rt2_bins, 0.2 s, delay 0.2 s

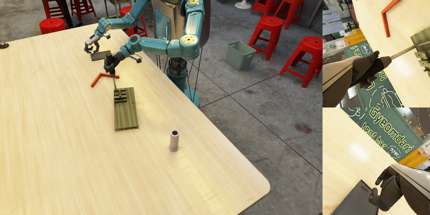R 591 -221 36, 12 -1 -99, 99 -11 12, 3, tips 17 34 107, 18 61 108, 6 43 74. L 636 274 182, 69 56 -46, -58 81 11, 0, tips 67 -96 78, 21 -32 73, 5 -29 63. Base. Camera 839 1181 833, -36 -61 -71, -87 50 1

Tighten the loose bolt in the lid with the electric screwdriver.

0 128 128 128 128 128 128 247 128 128 128 128 128 128 128 128 128 128 128 127 128 128 128 255 128 128 128 128 128 128 128 128 128 128 128 128
